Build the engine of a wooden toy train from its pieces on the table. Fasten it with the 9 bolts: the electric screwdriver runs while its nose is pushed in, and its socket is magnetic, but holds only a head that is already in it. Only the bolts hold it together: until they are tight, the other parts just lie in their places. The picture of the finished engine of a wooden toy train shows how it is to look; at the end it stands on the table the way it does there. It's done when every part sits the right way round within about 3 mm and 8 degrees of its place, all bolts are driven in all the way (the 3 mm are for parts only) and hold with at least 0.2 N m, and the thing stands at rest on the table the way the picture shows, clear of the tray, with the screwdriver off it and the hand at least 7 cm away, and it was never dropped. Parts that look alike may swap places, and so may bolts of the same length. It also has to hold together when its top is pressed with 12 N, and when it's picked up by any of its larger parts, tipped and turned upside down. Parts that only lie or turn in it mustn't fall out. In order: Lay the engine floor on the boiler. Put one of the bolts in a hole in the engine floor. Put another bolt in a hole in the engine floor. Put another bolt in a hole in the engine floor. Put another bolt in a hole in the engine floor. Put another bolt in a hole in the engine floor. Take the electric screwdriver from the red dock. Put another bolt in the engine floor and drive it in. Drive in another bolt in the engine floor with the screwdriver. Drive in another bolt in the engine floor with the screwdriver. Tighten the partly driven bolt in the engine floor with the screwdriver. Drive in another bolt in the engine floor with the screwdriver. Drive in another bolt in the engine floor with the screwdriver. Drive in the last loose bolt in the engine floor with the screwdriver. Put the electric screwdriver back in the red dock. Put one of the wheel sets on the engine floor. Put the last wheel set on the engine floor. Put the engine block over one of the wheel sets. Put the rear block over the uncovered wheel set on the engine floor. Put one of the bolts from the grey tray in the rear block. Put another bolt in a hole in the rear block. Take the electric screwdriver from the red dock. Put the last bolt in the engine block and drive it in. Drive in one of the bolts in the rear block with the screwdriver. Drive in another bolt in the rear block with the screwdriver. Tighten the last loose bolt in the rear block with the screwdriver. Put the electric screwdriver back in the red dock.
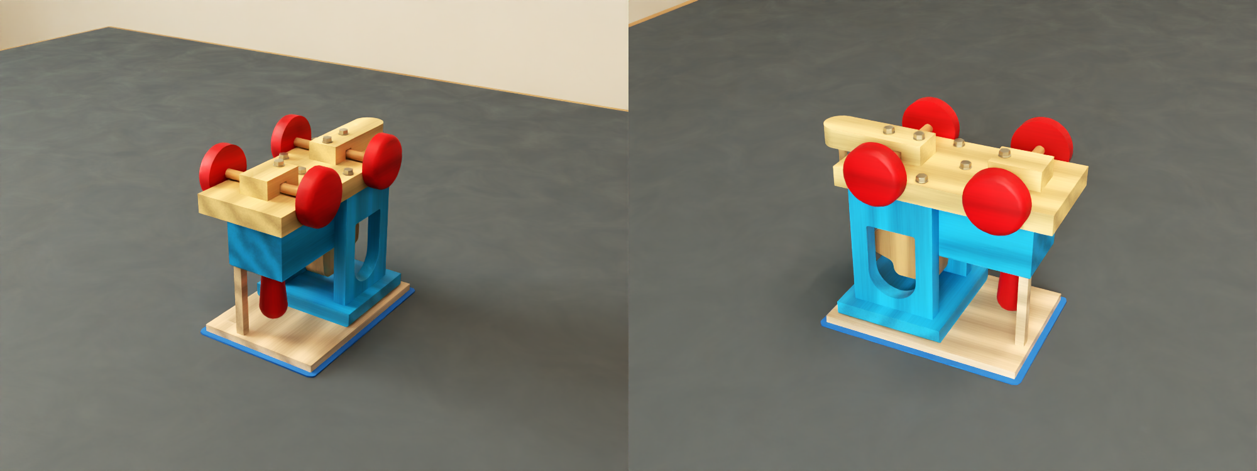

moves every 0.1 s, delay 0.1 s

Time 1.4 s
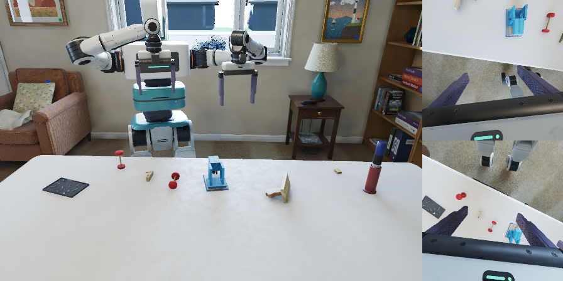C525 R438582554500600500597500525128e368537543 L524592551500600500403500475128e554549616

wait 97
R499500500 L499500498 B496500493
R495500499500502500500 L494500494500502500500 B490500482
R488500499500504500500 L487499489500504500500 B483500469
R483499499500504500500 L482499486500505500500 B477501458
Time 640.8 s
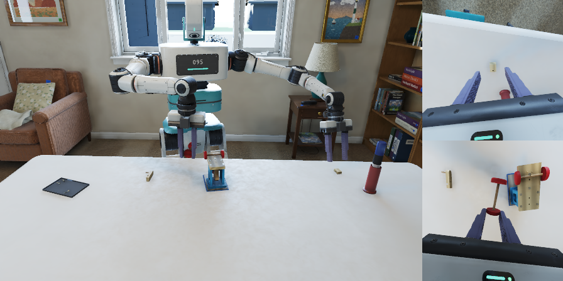C525 R476625493498600501597503476034e413562528 L635650529508594467597501524064e607576623

R515499504498541506500
R514500504498543506500
R514500504497543506500
R515500505496541506500
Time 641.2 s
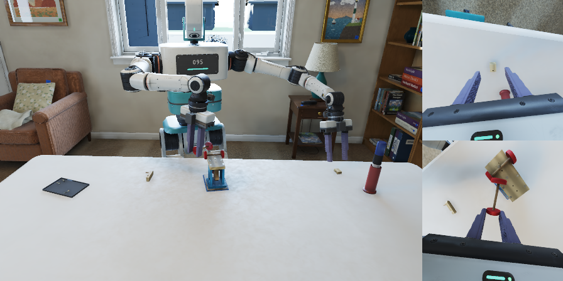C525 R482624495490599503564509423034e425561529 L635650529508594467597501524064e607576623

R517501506496536506500
R517504505497528504500
R516508505497517502500
R512510504498509501500
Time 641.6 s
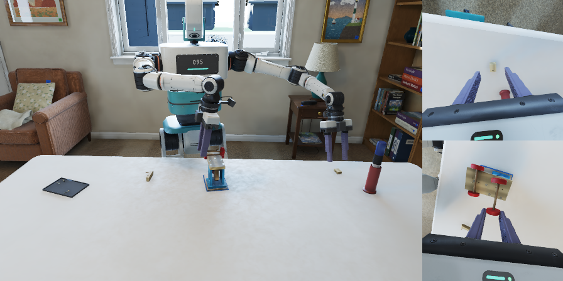C525 R490626497484599505519508402034e436561531 L635650529508594467597501524064e607576623

R506509502
R502507501
hold
hold
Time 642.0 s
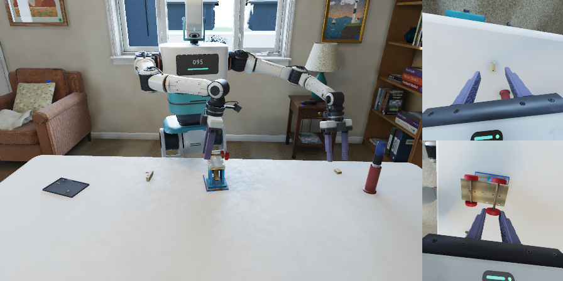C525 R492629498483599504514507401034e437563531 L635650529508594467597501524064e607576623

hold
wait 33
R499499500501500500500
hold
R499502500
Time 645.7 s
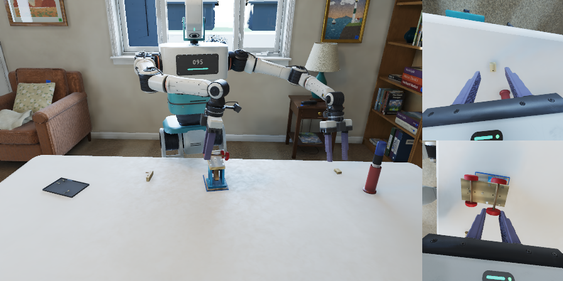C525 R492629498484599505515507401034e437563531 L635650529508594467597501524064e607576623

R500505500
R500505499
R500505499
R500505499
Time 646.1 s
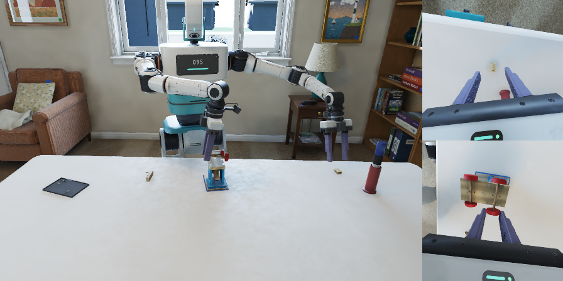C525 R492631498483598505515508401034e438564532 L635650529508594467597501524064e607576623

R500505500
R500505500
R499505500
R498503500
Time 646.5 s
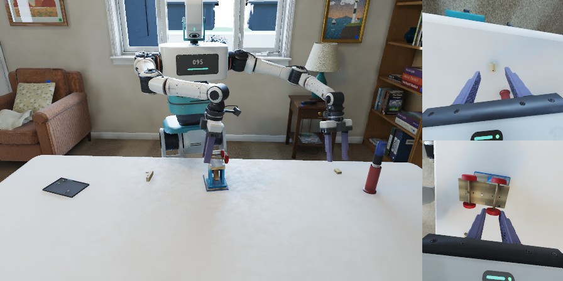C525 R492633498483598505515507401034e437565532 L635650529508594467597501524064e607576623

R498501500500499499500
R498501499501500498500
R498502500501500496500
R498503500501500494500
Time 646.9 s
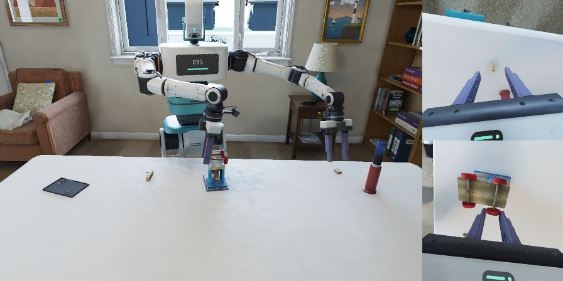C525 R491634498486599506515508401034e434566531 L635650529508594467597501524064e607576623

R498505500501500494500
R498505500501500495500
R499505500501500495500
R500505500501500496500
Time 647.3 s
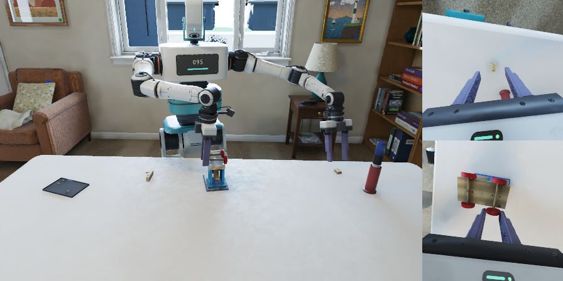C525 R490636498495600507516507402034e428568530 L635650529507594467597501524064e607576623

R500505500500500498500
R501505499500500499500
R501504499500500499500
R501503500
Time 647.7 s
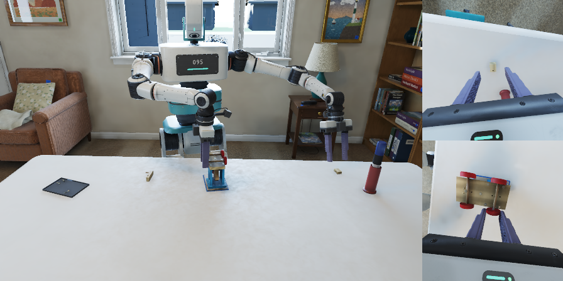C525 R490638497498600507516508402034e426569530 L635650529508594467597501524064e607576623

R500502500
R500502500
hold
R500501501
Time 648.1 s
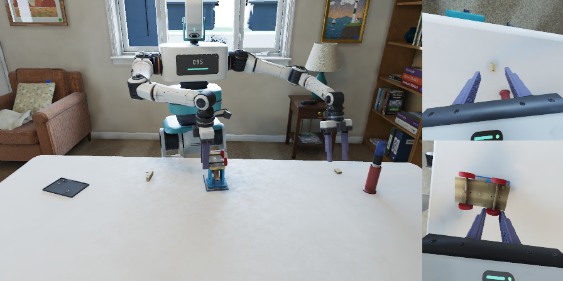C525 R491639497499600507516507402034e426570530 L635650529508594467597501524064e607576623

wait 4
R500500500
hold
R500500500500500500514
hold
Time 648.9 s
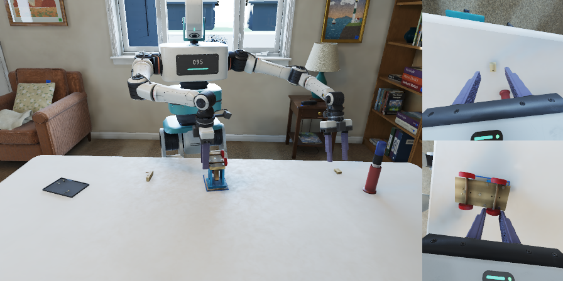C525 R491639497499600507516507402034e426570530 L635650529508594467597501524064e607576623

hold
hold
hold
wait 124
R500499499 L500500500500501500496
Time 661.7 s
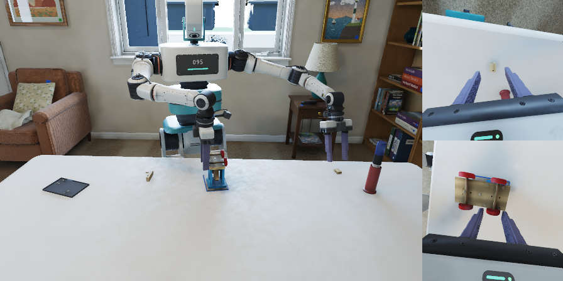C525 R491639497499600507516507402048e426570530 L635650529508594467597501524064e607576623

R500497499 L500502500
R500494500 L501504500500501500485
R500488500 L501507499500503500500
R501482499500500500504 L501511499500504499490
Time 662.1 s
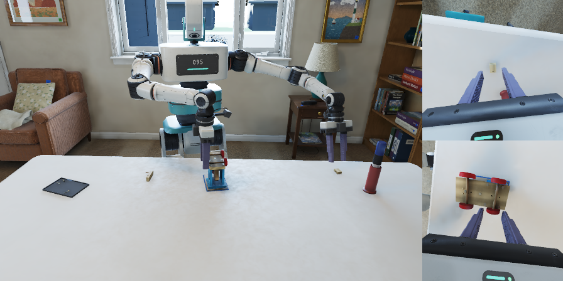C525 R491636497499600507516507402048e426568530 L635652529507594467598501521049e607577622

R499477499 L501513499500505499500
R494475501500501499509 L501513499500505500497
R483481504499503498500 L501511498500503500500
R471492508499504498510 L501509497500502500500
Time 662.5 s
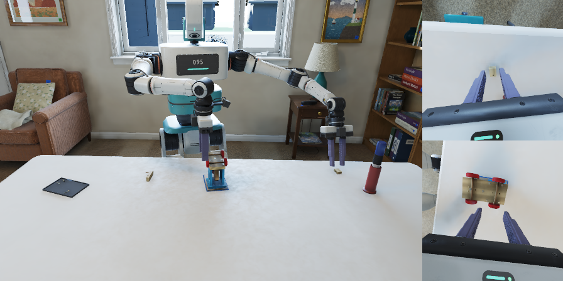C525 R487626498500600506515506401057e421564529 L636657529505594466599500515036e606579620

R462502511499505498500 L500508497
R457509514499505497511 L500508497
R455511514499506496500 L500506498
R455511513499506496510 L500504499
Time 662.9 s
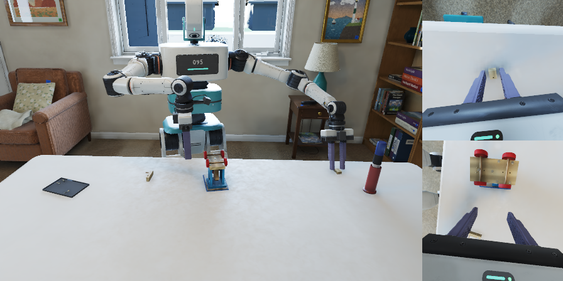C525 R472628502505600503508503400078e403566530 L636660527504594466599501514036e605581618

R455511513500506497500 L501502500
R455511513500506497510
R455510513499506496500
R454510513499506496510
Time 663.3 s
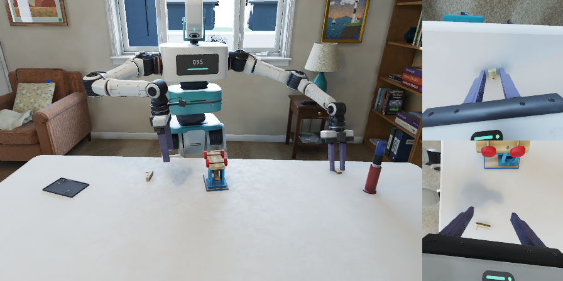C525 R449633509512599500498500400098e374569542 L636661527504594466599500514036e605581618

R455511513500506497500
R459512512500505497503
R469515509500504498500
R481519506500502499500
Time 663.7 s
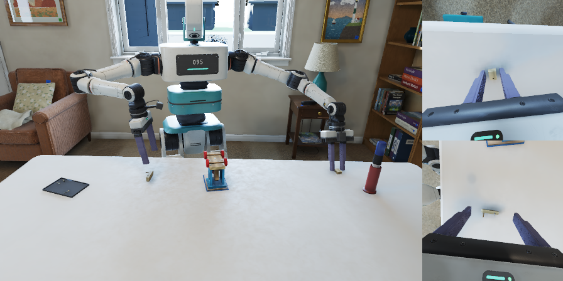C525 R432639514516599498490500401111e358569556 L636661527504594466599500514036e605581618

R492522503500501499500
R500523501
R502519501
R501513501
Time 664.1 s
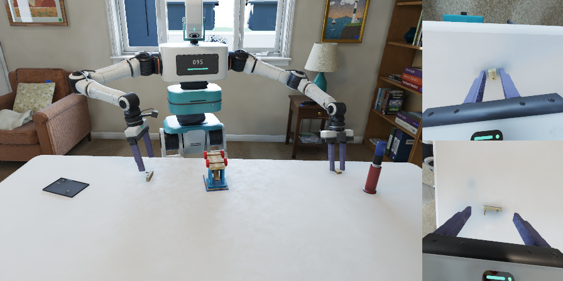C525 R431648515517598498489500401111e357572557 L636661527504594466599500514036e605581618

hold
R500502500
R501500500
hold
L500500500500500500464
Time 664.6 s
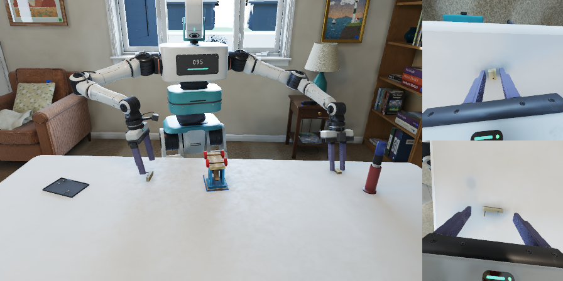C525 R431650514517598498489500401111e357572557 L636661527504594466599500514036e605581618

hold
hold
hold
hold
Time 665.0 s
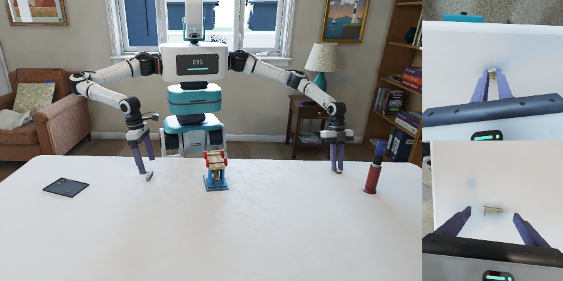C525 R431650514517598498489500401111e357572557 L636661527504594466599500514020e605581618

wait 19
L500499500
L500496500
L500489500
L499479499
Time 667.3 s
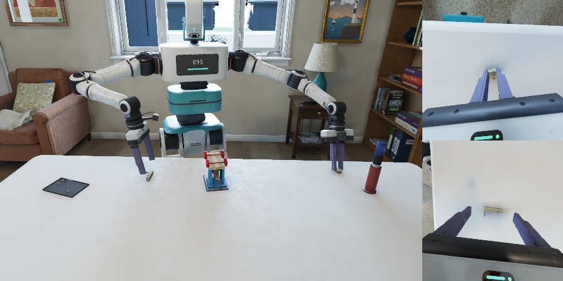C525 R431650514517598498489500401111e357572557 L636659527505594466599500514020e605580618

L495470499
L487464499
L478463499
L470464500
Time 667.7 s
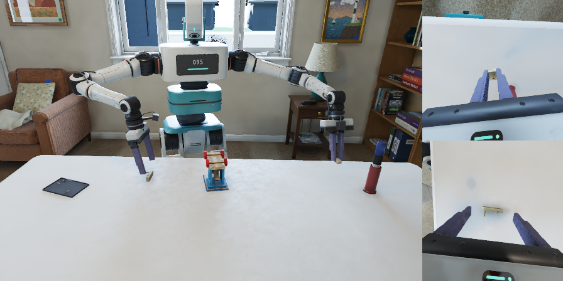C525 R431650514517598498489500401111e357572557 L632646527505594466599500514020e607576621

L464466500
L461468500
L460471500
L458477500
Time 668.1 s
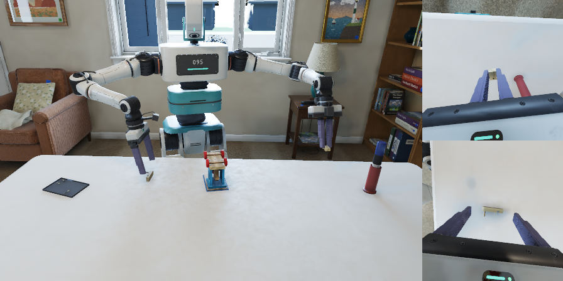C525 R431650515517598498489500401111e357572557 L614630527505594466599500514020e609571625

L457483500
L454491499e499498492
L452497499
L451500499
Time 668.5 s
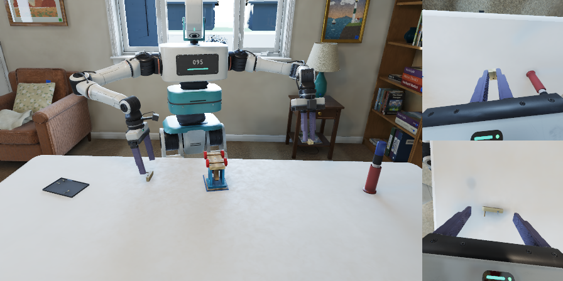C525 R431650515517598498489500401111e357572557 L594625527505594466599500514020e608571622

L450500499
L449500499
L449500499
L450501499
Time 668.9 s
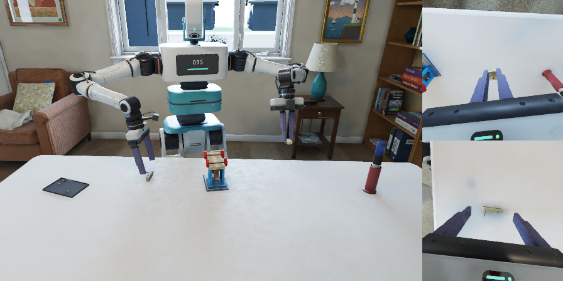C525 R431650515517598498489500401111e357572557 L572625526505594466599500514020e606574613

L450501500e488505471
L449501500
L449500500
L451500500
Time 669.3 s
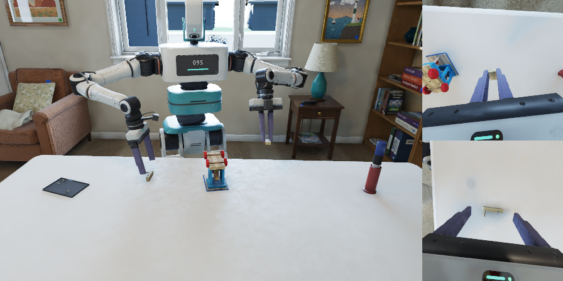C525 R431650515517598498489500401111e357572557 L549625526505594466599500514020e599577599

L452500499
L451500499
L450500499500499500500
L449500499
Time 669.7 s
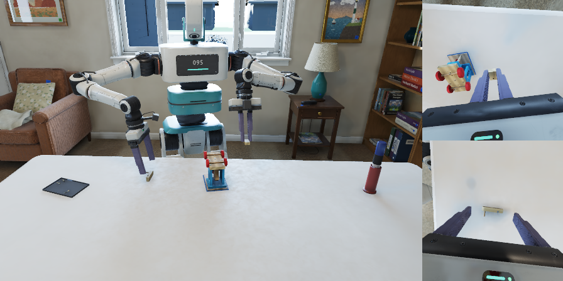C525 R431650514517598498489500401111e357572557 L528625525505594466599500515020e588579584

L450500499
L452500499
L457502499
L467506500500501501500
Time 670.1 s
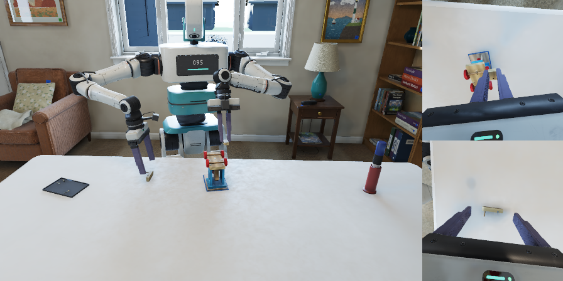C525 R431650514517598498489500401111e357572557 L507625525506594466599500516020e572581572

L478509500
L490510500
L497507500
L500504501
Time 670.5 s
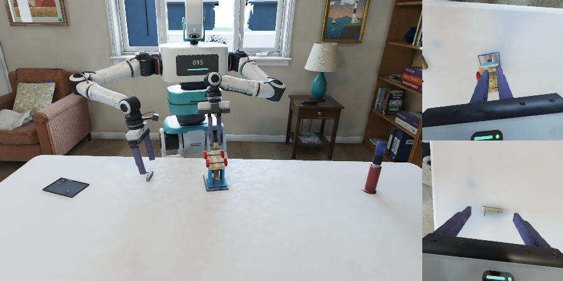C525 R431650514517598498489500401111e357572557 L501629525505594466599501515020e567583570

hold
hold
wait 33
L499501496
L498502491
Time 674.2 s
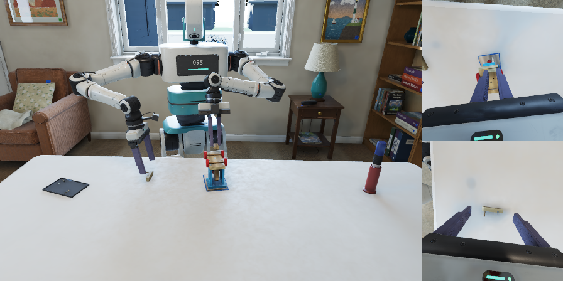C525 R431650515517598498489500401111e357572557 L501630525504594466599501515020e567583570

L496504486
L494505483
L495506486
L498506493
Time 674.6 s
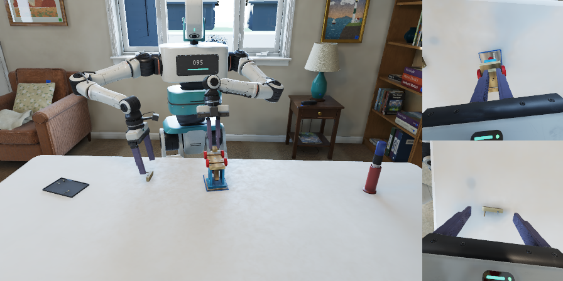C525 R431650514517598498489500401111e357572557 L499632519505594467599500515020e564583569

L500505498
L500504500
L500504501
L500503500
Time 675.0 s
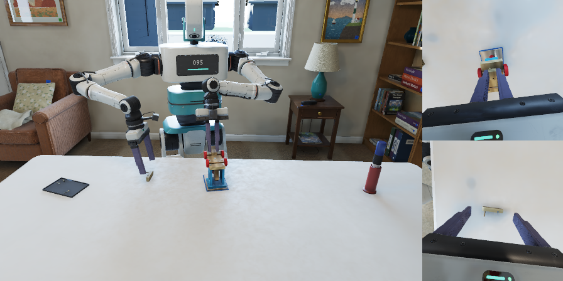C525 R431650515517598498489500401111e357572557 L499634518504594466599501515020e564584569

L500502500
L500502500
hold
L500501500
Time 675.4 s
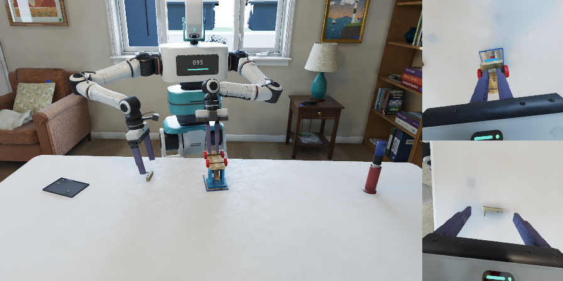C525 R431650514517598498489500401111e357572557 L499635518504594466599501515020e564584569

L500502500
hold
L500502500
hold
